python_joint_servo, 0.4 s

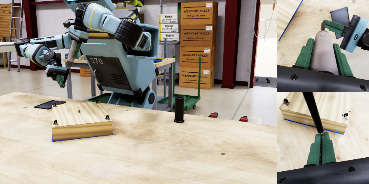R joints 113 46 -103 137 34 -35 -148, 400 -8 892, 32 76 -56, 94 -22 24, 2. L joints 127 32 -67 129 99 -91 87, 371 55 1051, 18 -29 -94, -24 -94 25, 33. Torso joints 368. Base. Camera 1254 1145 1168, -77 -60 -22, -61 79 -1
right.servo_j([1.964, 0.803, -1.789, 2.398, 0.599, -0.615, -2.588])
right.gripper.move(0.002)
left.servo_j([2.223, 0.562, -1.169, 2.250, 1.732, -1.596, 1.519])
left.gripper.move(0.033)
torso.move(0.368)
base.move(0.000, 0.000, 0.000)

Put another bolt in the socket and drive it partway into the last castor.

right.servo_j([1.963, 0.804, -1.788, 2.398, 0.597, -0.612, -2.588])
right.gripper.move(0.000)
left.servo_j([2.204, 0.552, -1.148, 2.245, 1.726, -1.613, 1.213])
left.gripper.move(0.001)
